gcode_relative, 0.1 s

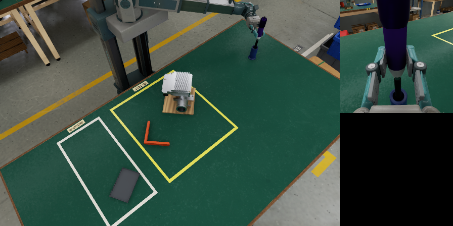R 651 495 189, 87 -50 -2, -50 -87 0, 29. Base. Camera 1282 -608 1185, -45 31 -84, 62 78 -5

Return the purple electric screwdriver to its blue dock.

G91 G1 X0.2 Y-0.5 Z-12.1 A0.0 B0.0 C0.0 S0.0
